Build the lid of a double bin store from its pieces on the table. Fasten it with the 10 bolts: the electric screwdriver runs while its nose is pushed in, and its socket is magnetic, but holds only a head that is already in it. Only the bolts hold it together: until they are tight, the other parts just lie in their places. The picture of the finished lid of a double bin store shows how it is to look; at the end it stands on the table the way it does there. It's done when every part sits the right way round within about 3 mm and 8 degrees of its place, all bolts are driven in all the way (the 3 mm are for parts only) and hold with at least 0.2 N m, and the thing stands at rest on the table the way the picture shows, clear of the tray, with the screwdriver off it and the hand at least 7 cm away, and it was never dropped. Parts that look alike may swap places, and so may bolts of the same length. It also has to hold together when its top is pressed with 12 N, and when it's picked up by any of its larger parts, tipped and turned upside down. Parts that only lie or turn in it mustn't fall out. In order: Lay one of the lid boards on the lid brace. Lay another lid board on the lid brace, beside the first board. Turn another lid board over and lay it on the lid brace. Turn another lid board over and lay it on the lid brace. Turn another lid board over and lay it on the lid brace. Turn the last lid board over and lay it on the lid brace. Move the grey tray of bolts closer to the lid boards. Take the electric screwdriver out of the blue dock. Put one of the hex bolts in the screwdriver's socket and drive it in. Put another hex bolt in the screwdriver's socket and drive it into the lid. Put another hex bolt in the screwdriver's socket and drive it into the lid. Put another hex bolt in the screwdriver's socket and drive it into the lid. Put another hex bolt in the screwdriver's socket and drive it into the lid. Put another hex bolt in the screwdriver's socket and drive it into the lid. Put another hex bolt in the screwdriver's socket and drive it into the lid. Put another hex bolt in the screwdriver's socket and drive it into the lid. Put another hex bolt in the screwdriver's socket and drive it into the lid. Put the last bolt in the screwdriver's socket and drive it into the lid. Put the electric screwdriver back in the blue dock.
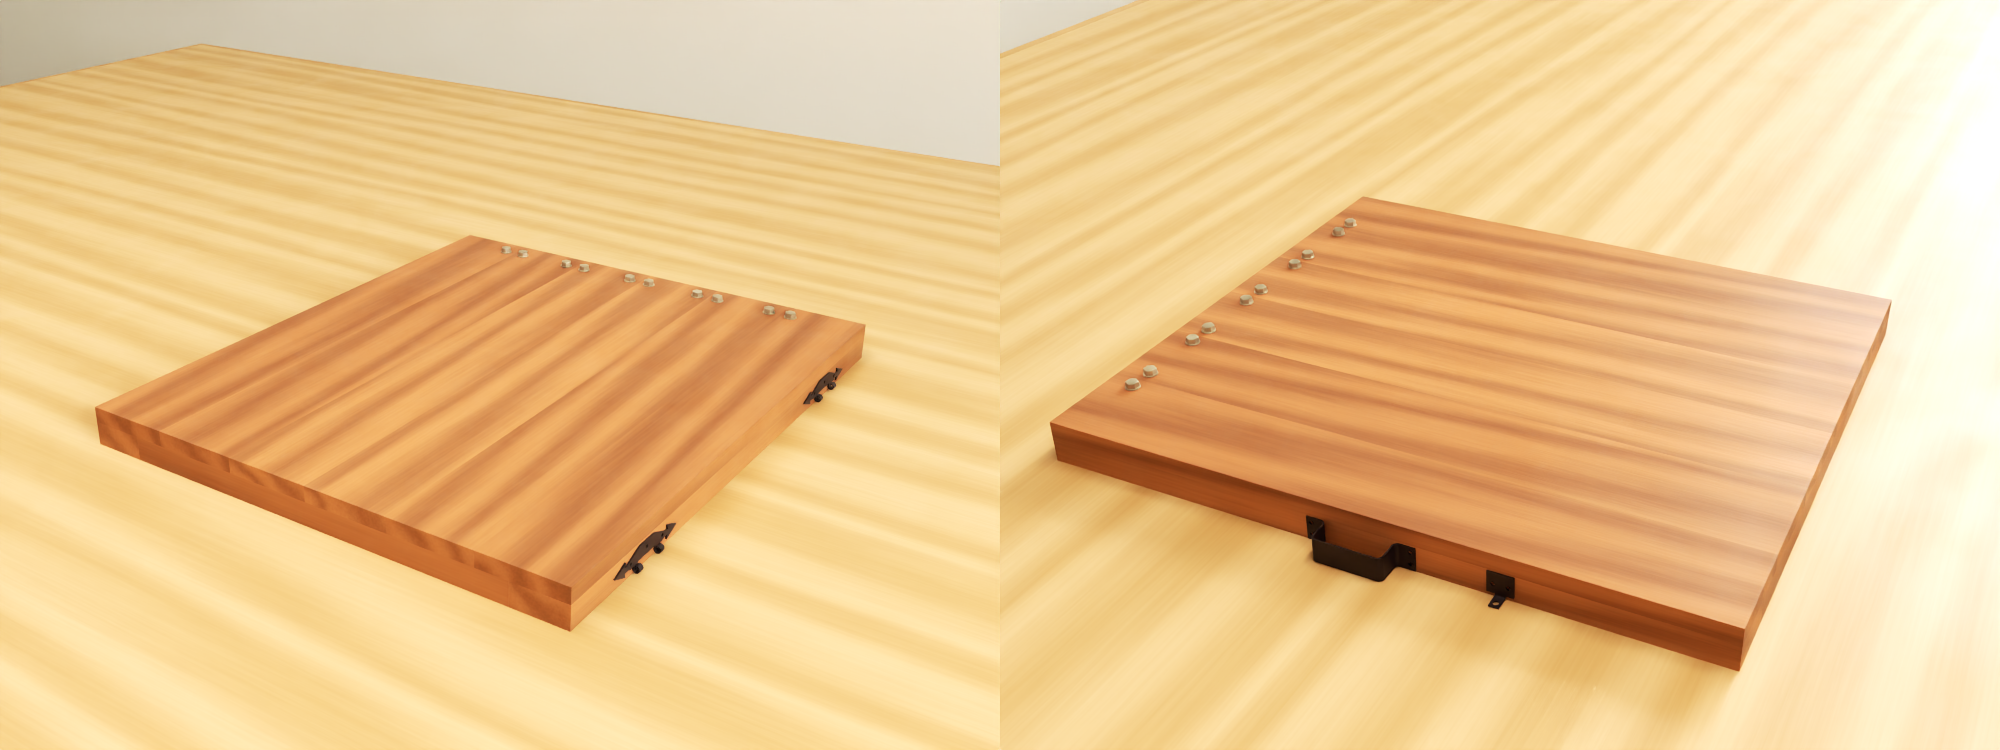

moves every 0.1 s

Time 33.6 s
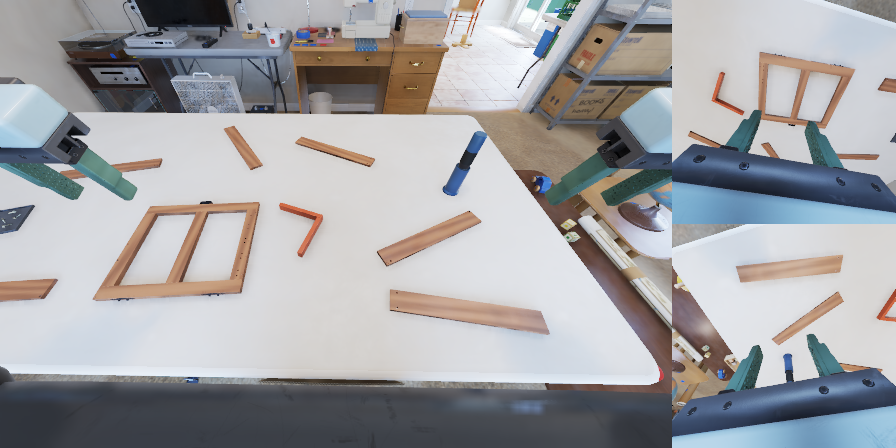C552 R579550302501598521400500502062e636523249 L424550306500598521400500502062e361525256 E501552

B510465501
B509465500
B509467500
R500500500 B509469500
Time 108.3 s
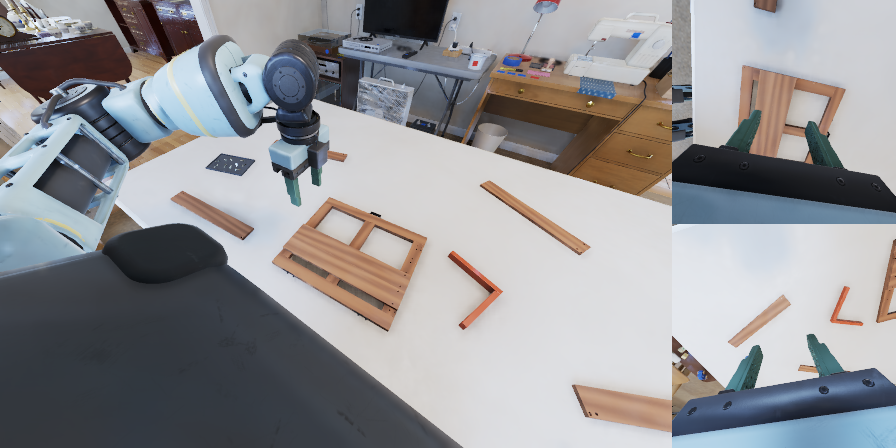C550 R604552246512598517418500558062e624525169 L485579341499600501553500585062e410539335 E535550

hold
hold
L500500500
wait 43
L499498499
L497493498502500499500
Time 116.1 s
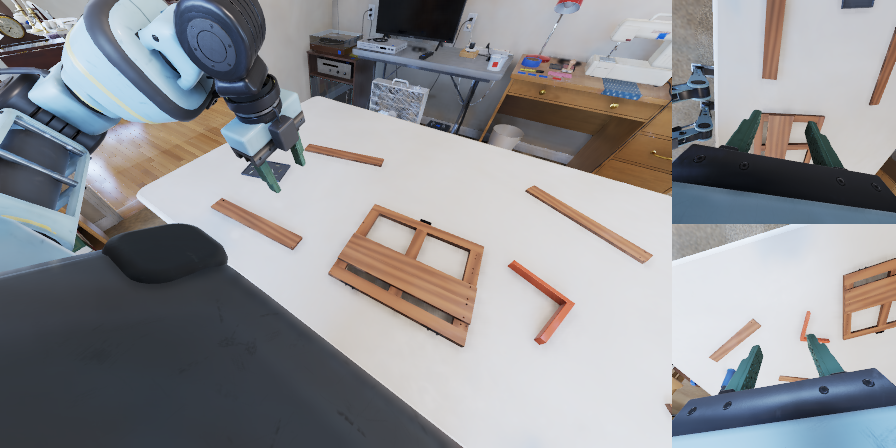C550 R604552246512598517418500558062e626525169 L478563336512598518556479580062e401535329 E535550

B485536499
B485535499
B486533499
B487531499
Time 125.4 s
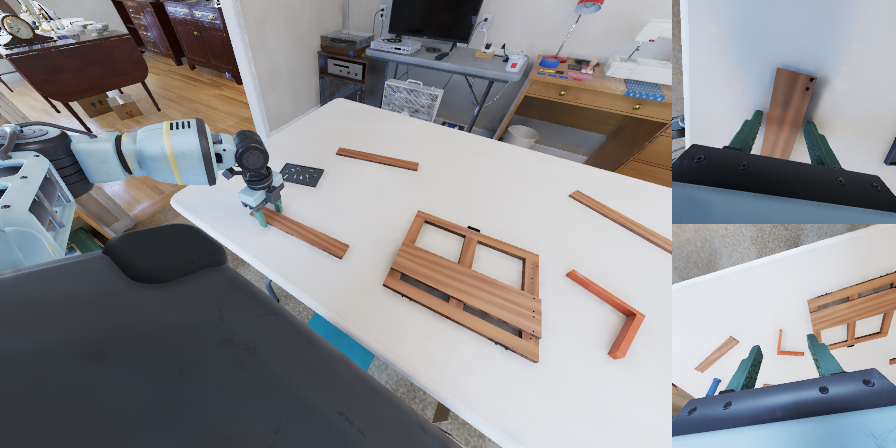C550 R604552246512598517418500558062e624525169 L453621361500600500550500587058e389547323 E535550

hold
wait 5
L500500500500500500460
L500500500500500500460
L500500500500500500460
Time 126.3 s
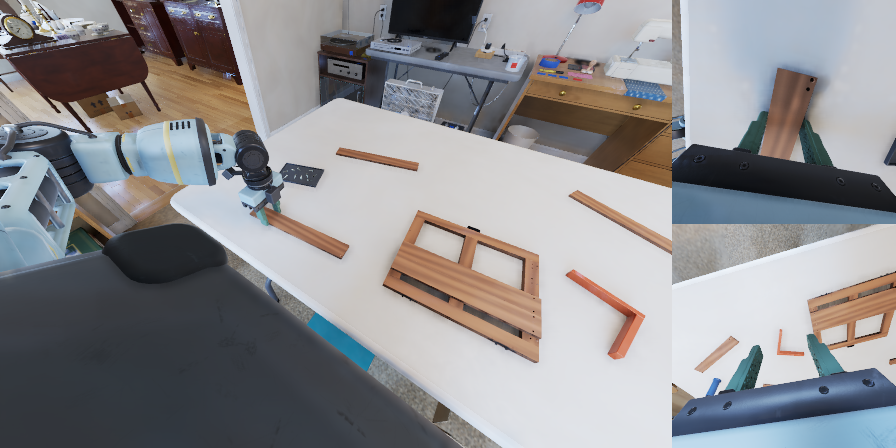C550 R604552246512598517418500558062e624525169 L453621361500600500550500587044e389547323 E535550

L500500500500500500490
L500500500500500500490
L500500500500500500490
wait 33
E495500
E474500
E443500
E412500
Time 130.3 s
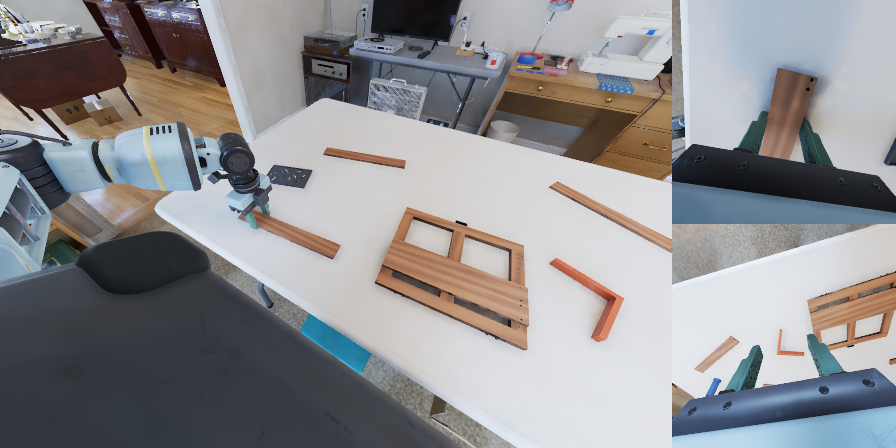C550 R603552256510598518413500550062e629525181 L441621356500600500541500591044e381547312 E529550

E394500
E396500
E418500
E451500
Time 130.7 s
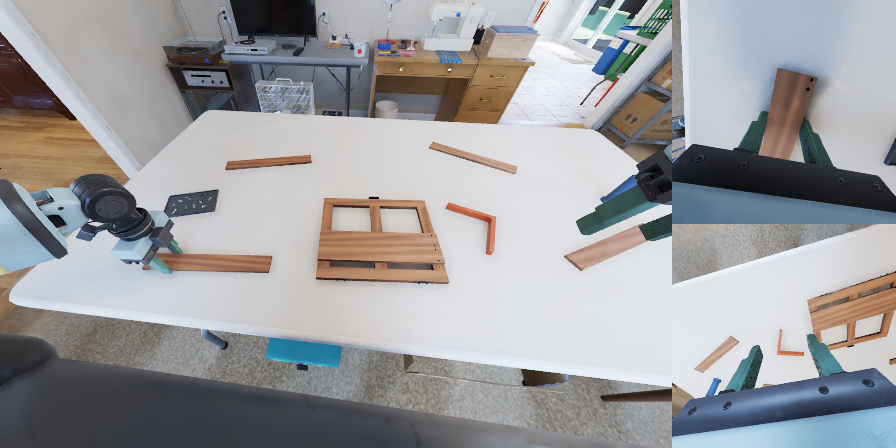C550 R583552297502598521400500509062e638525241 L395621320500600500499500600044e358547254 E504550

hold
hold
hold
hold
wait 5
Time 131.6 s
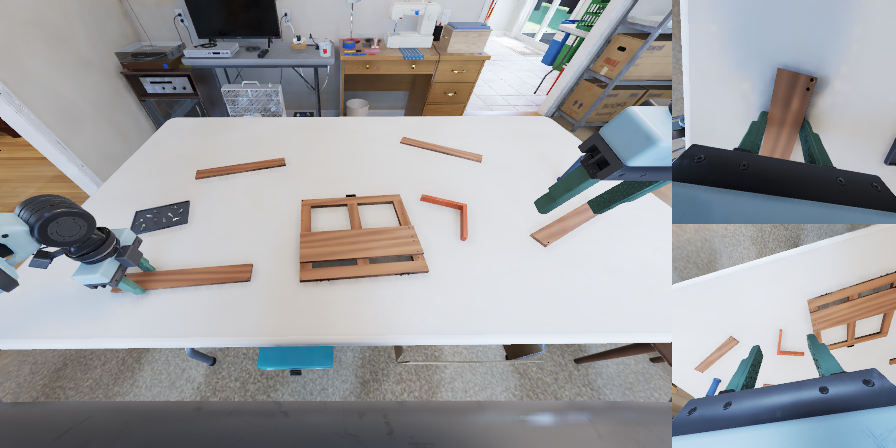C550 R578552304500598521400500501062e637525252 L388621311500600500491500600044e357547243 E500550

R499500501500501501500 L500499500
R493499505500505506500 L500492500
R486498510500509512500 L500482501
R480497515499514518500 L501469501
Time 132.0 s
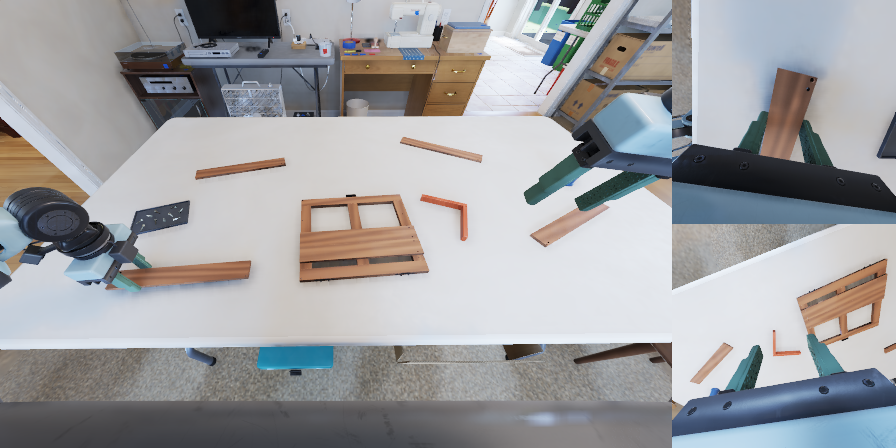C550 R573551307490597521401487511062e637526253 L388615311500600500491500600044e357546242 E500550

R476497518498519524500 L505460501500500499500
R475496517496522528500 L514458500500499497500
R476495516494522530500 L525461500500498495500
R477495515491521530500e504508494 L535469501499497491500
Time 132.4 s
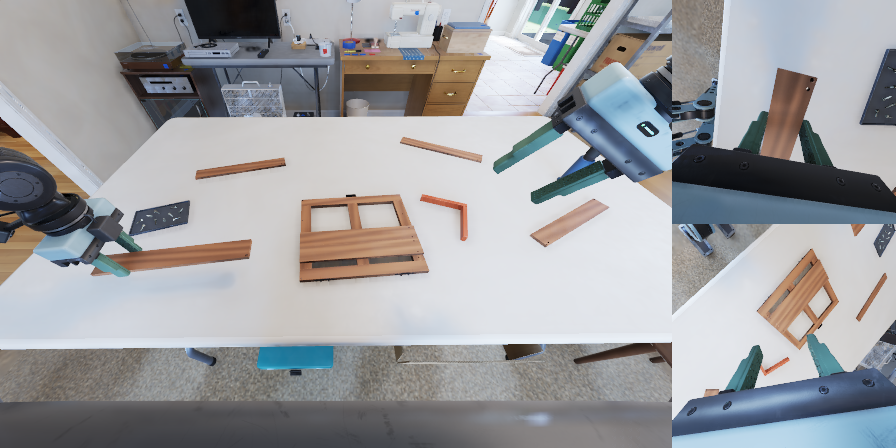C550 R562549314457588523423452542062e638529253 L396598312505600501489500599044e357543243 E500550

R479495514488519530500 L542477502499496488500
R480495514486518530500 L547482503499495486500
R481494513484517530500 L550485503499494484500
R481492512482515530500 L551486503498494483500
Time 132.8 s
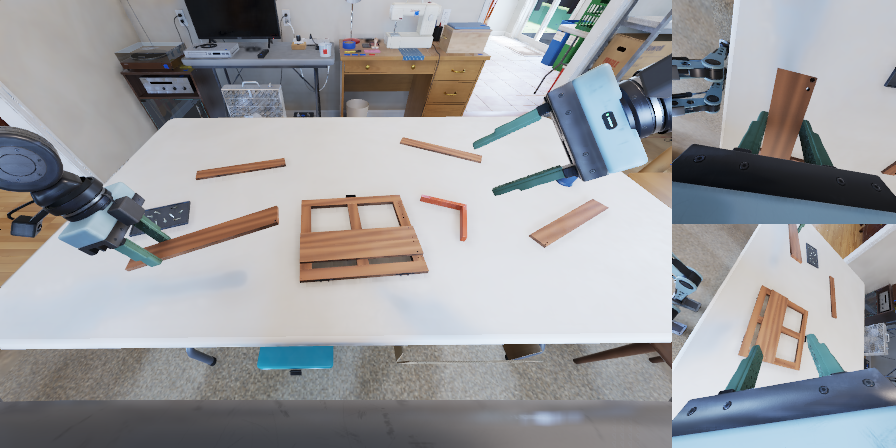C550 R553547320428566520465439571062e639534251 L417591313527596500481505598044e359544248 E500550

R481492513480514530500 L551486503498494482500
R482493513479511529500e499509503 L551485503498494481500e505501512
R483493512478508528500 L551483503497494480500
R484492512476506528500 L550482503496494480500
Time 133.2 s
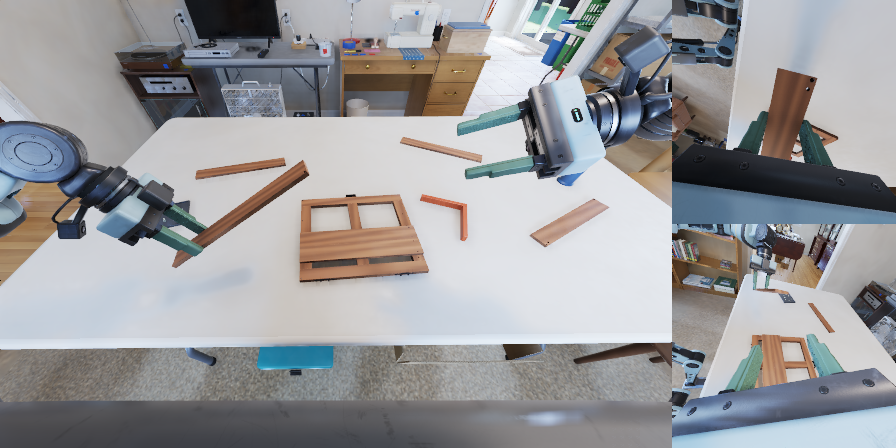C550 R546543326408535516501460592062e638538253 L440583314553585499475516596044e361545254 E500550

R484493512475504528500 L549482504496494480500
R483493512474502527500 L549483504496494480500
R482492512474499527500 L549483502496495480500e508507514
R482492513474496526500e485522521 L548482502495496482500
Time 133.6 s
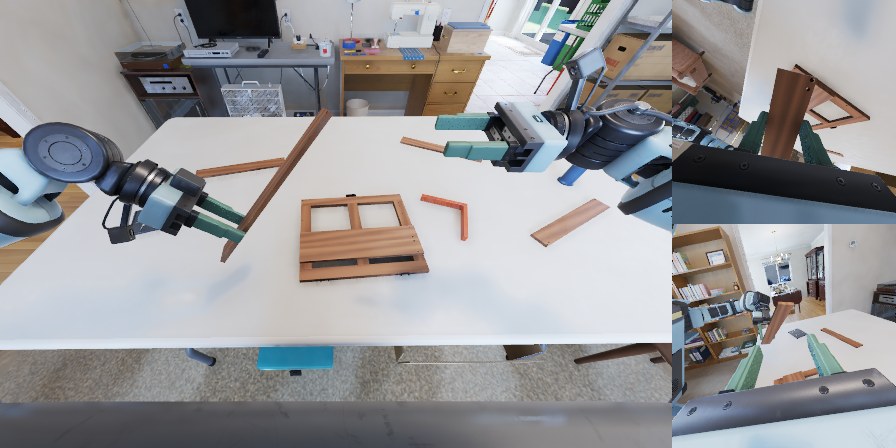C550 R538540331400500510510502600062e634546259 L462575314575566499474531592044e365547260 E500550

R482491515473494526500 L548481502495496483500
R481489516474491525500 L548483502496496484500
R479491515475489524500 L546487501496497486500
R477489513481490519500 L541487502497498489500
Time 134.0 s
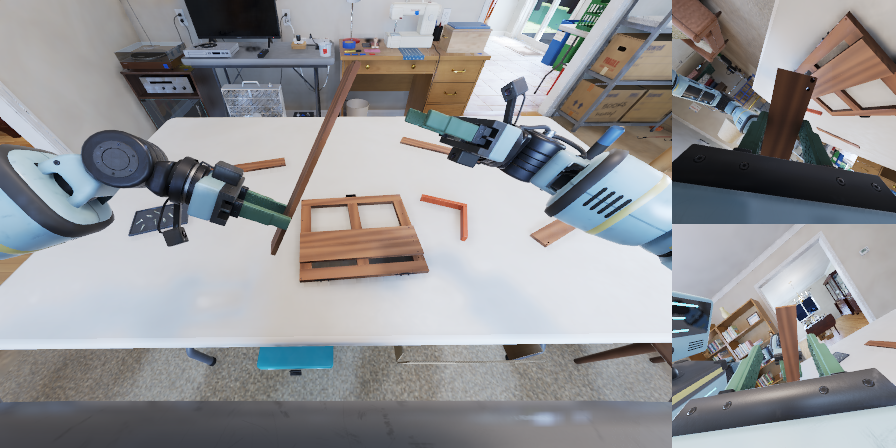C550 R529536338406467502488540591062e624557270 L482568315588548499478542588044e372552269 E500550

R476490509487493513500 L534489502498498491500
R480491504494496506500 L525492501499499494500
R486493501498499502500 L515495501499500497500
R493496500e498496503 L507497501
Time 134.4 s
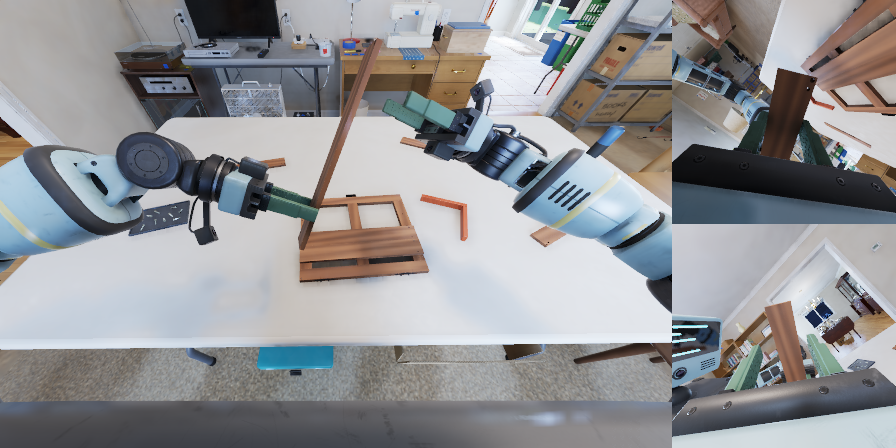C550 R522532340409459501480546586062e617561277 L492565316591542499480546587044e377555275 E500550

hold
hold
hold
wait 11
R498500500500500500496
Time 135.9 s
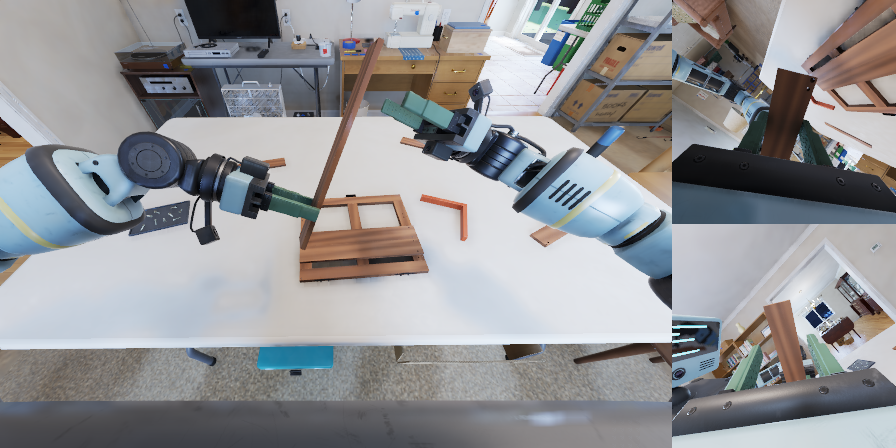C550 R521532340409459501480546587062e617560277 L492565316591542499480546587044e378555275 E500550

R492499498
R486498497
R481498497501500499500
R479497497
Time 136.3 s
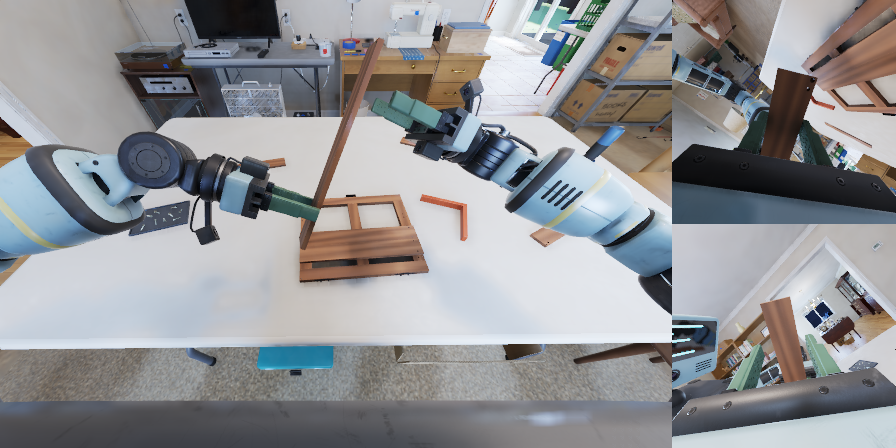C550 R516532339409459500480545587058e615560279 L492565316591542499480546587044e378555275 E500550

R480496497
R484495498
R488495499
R491496500
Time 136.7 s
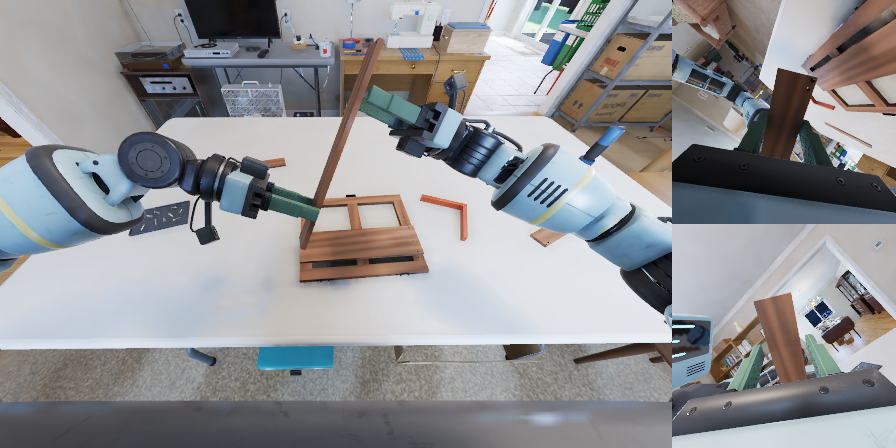C550 R509530338409460500480545587058e611561282 L492565316591542499480546587044e378555275 E500550

hold
hold
hold
R500500500
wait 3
R500500500500500500494
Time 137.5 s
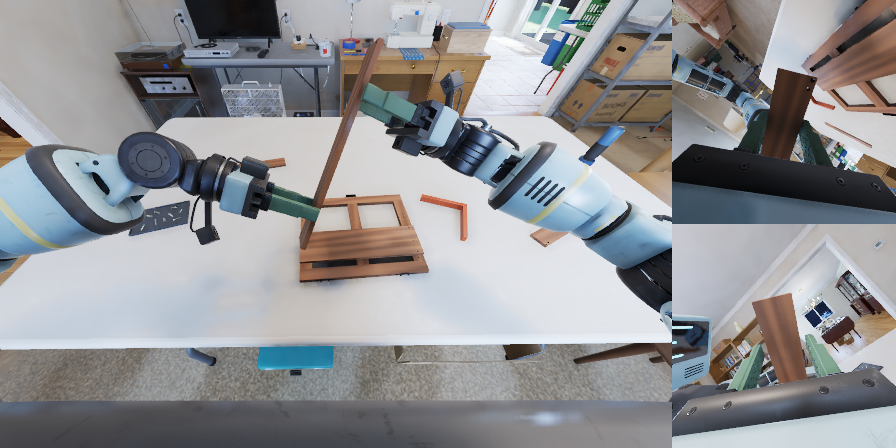C550 R507529338409460500480545587058e610561282 L492565316591542499480546587044e378555275 E500550

hold
R500500500500500500494
hold
R500500500500500500494
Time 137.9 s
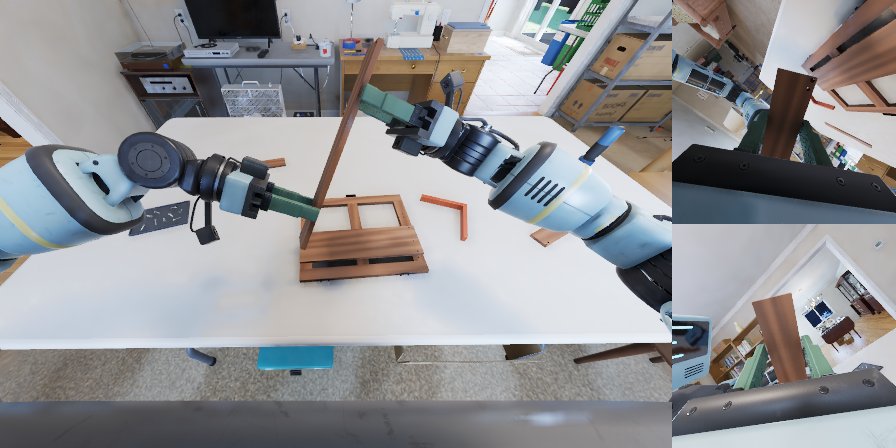C550 R507529338409460500480545587048e610561282 L492565316591542499480546587044e378555275 E500550

hold
R500500500500500500494
hold
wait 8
L500500500500499499518
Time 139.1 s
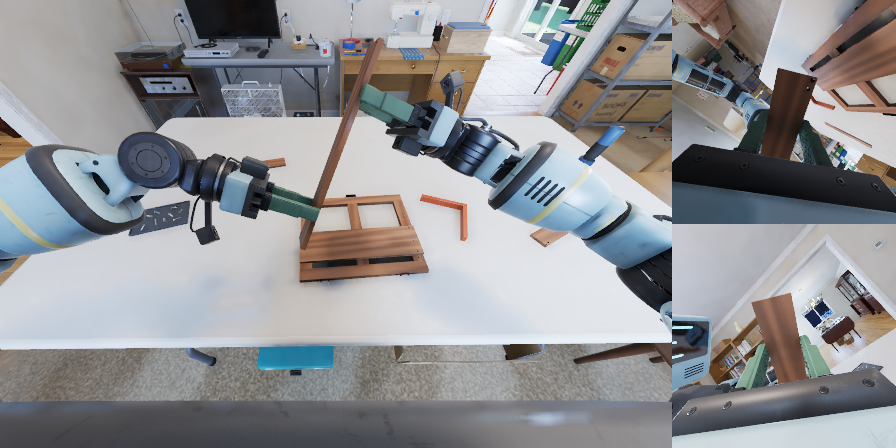C550 R507529338409460500480545587044e610561282 L492565316591542499480546587044e378555275 E500550

hold
L500500500500500500500
hold
hold
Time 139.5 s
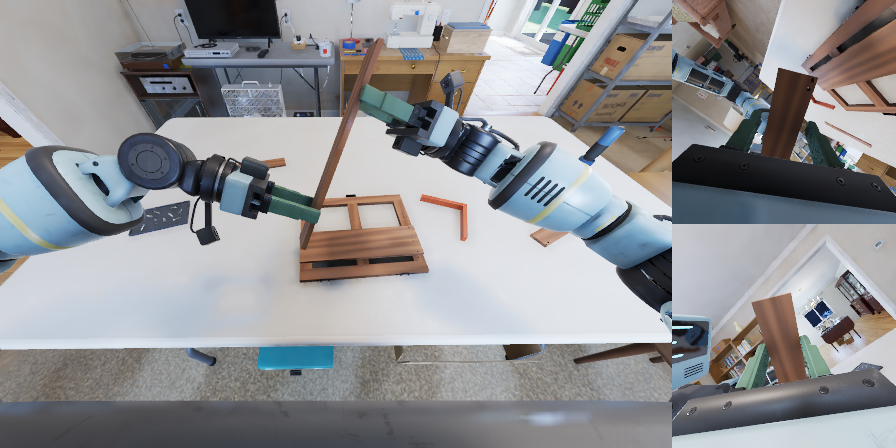C550 R507529338408460500481545587044e610561282 L492565316591541499480546587062e378555275 E500550

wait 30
L499499500
L492496500
L482493499501500501500
L470492498502500505500
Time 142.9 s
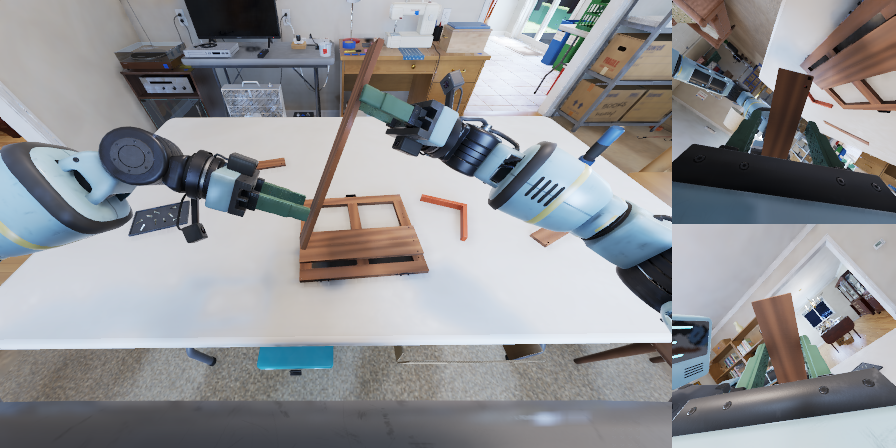C550 R507529338408460500481545587044e610561282 L486563316590543500479545587062e375554273 E500550

R500501500 L461493496503499509500e480481480
R503507497500499498500 L457497494505499516500
R504515493500498495500 L456503492507499521500
R497524488500497488500 L459504492507499523500
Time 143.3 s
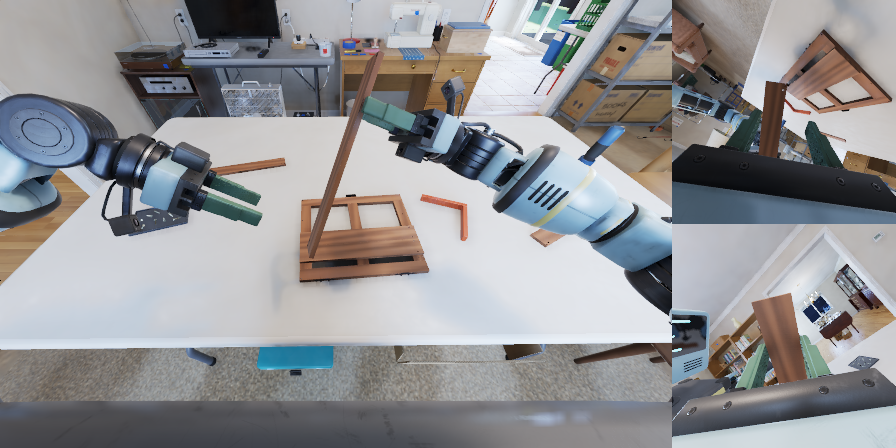C550 R508534336406465499482546587044e612560281 L468562313577564506468530590062e367545264 E500550

R488531484500495481500e507476501 L462504492507500524500
R484531483501493478500 L463503493507500525500
R486530484502492477500 L463502494506500525500
R488530485503492476500 L464501494505501525500
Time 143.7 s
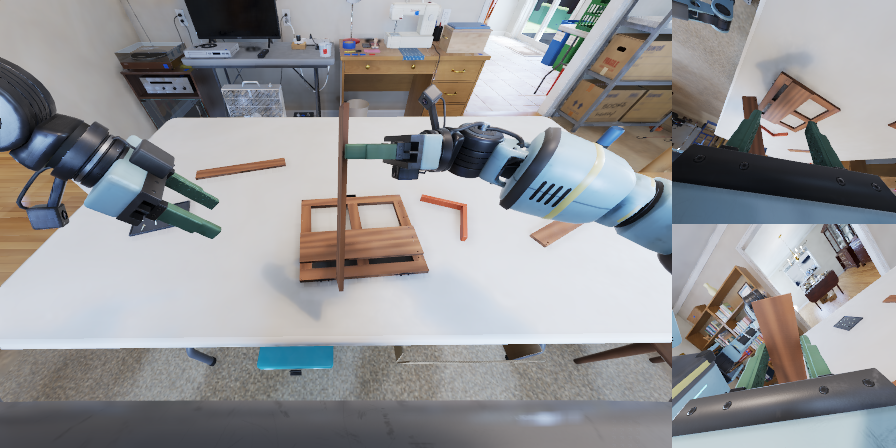C550 R502548329401498488489550586044e613549283 L451564310549586514461507592062e364539260 E500550

R490528486503493476500 L463501493505501525500
R491527486504493476500 L460501492504501525500e498487495
R491526486505493476500 L458500491503501524500
R492525488505493477500 L460500492503501521500
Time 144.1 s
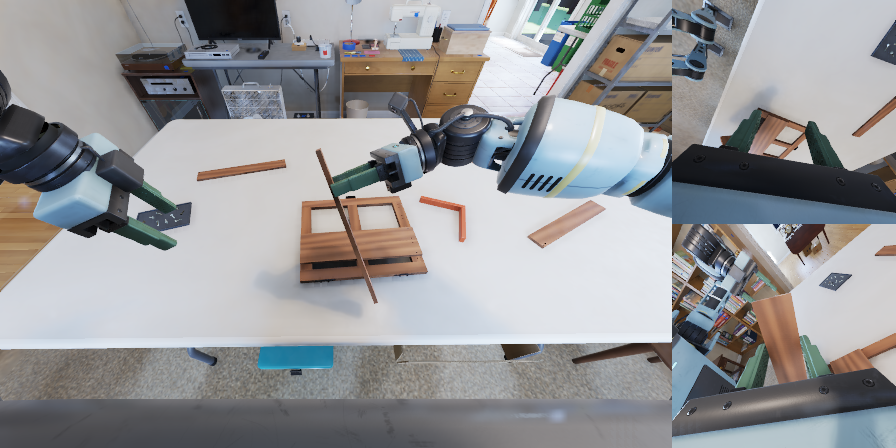C550 R498562323408534479497546588044e609536287 L433566307516597519463488592062e363535257 E500550

R493526488505493477500 L463500493502501518500
R494524489507493477500 L473499495501501512500
R494524489507493477500 L483500496500501507500
R494523490507493477500e468466507 L491500497
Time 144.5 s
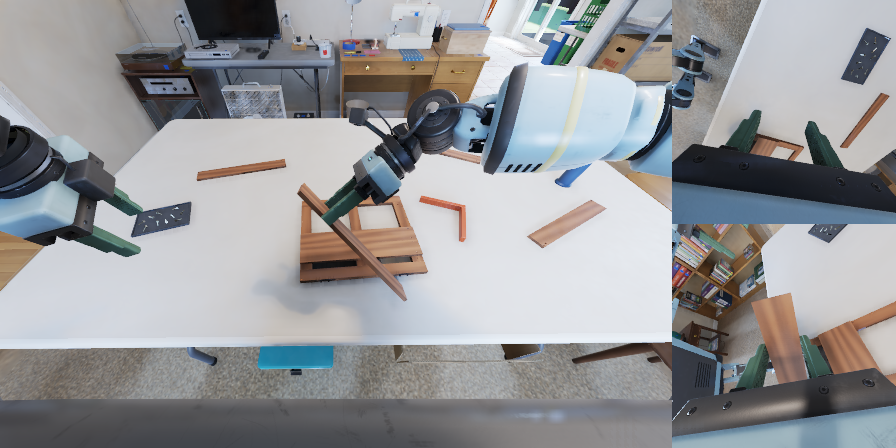C550 R495573318428565475502538592044e599523291 L423565305501598521467481592062e361534253 E500550

R494523490508493478500 L498500499500500501500e500499499
R494523489509493478500
R494523490510493478500
R494525489510492478500
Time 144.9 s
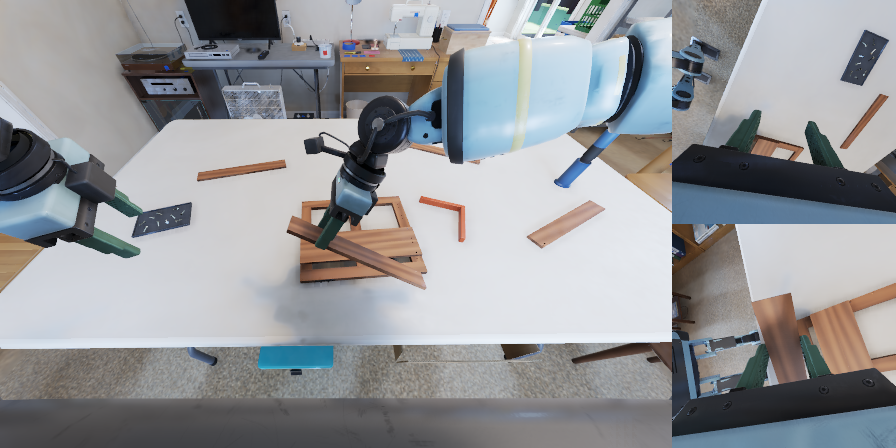C550 R493584314457588479502524597044e583509293 L423566305500598521467481592062e361535253 E500550

R493523490511492479500e454481498
R493525489512493479500e456490498 Le500499500
R494527489512493480500e457498500
R494529491512493481500e455500500
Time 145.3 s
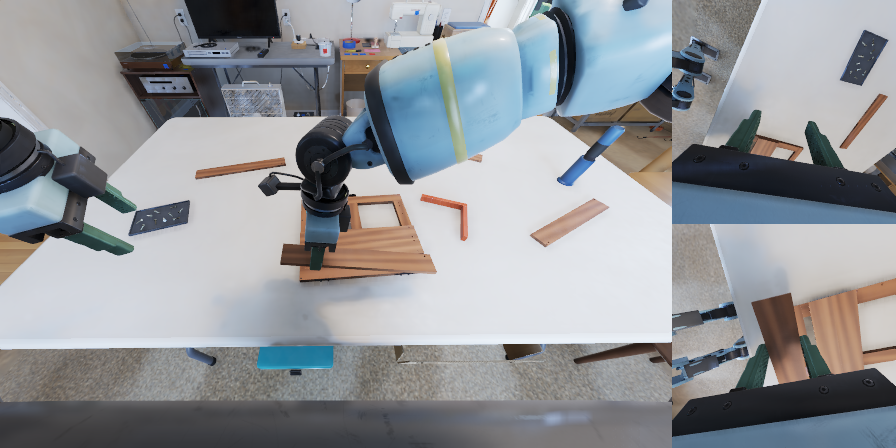C550 R490593309489599493495507600044e563502292 L423563304500598521467480592062e361532253 E500550

R495536493510494483500e457509502
R496537495506497490500
R497534496503499497500
R499525497
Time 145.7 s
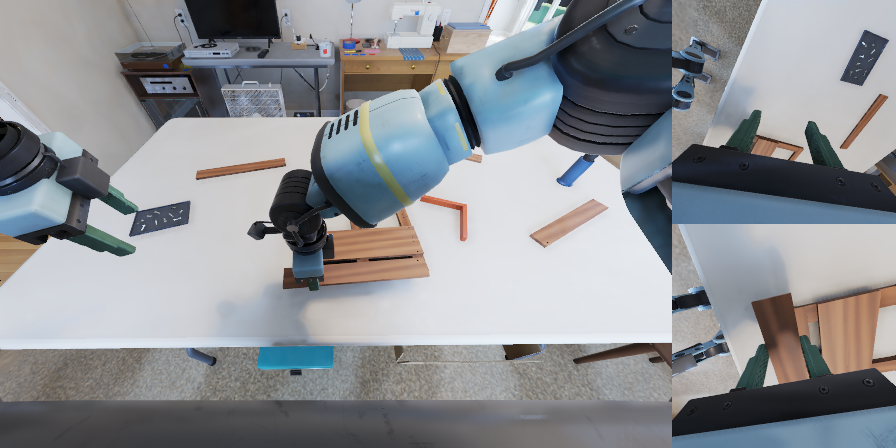C550 R488609307501600500492500600044e549508294 L423564304500598521467481592062e361532253 E500550

R499516498
R499507500
R500502500
hold
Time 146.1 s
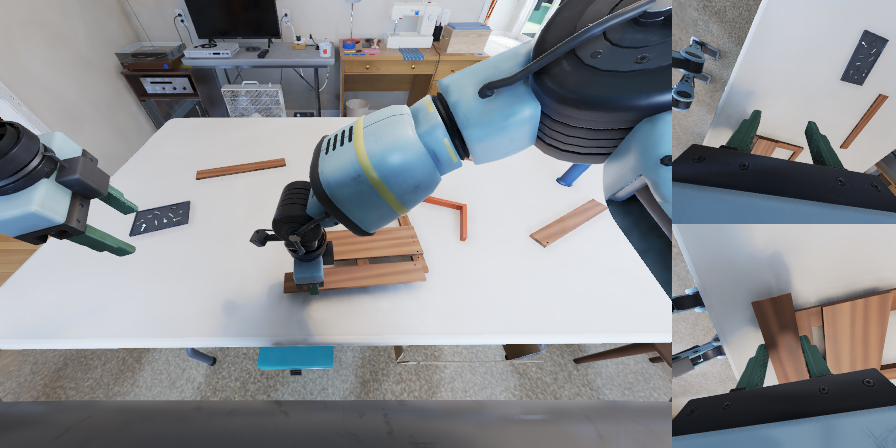C550 R488612307501600501491500600044e548510294 L423564304500598521467481592062e361532253 E500550

hold
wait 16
R501500501
R504501506
R508503511
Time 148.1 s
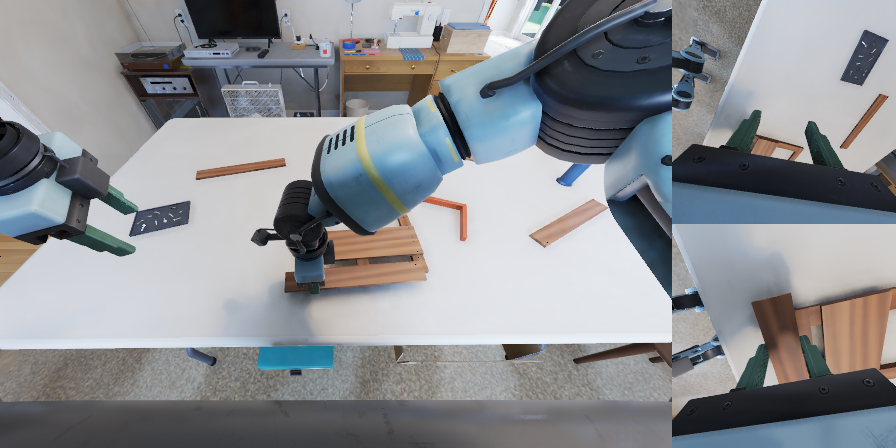C550 R489612308501600501492500600044e548510295 L423564304500598521467481592062e361532253 E500550

R511504513
R511505513
R510505513500500500500
R508505511
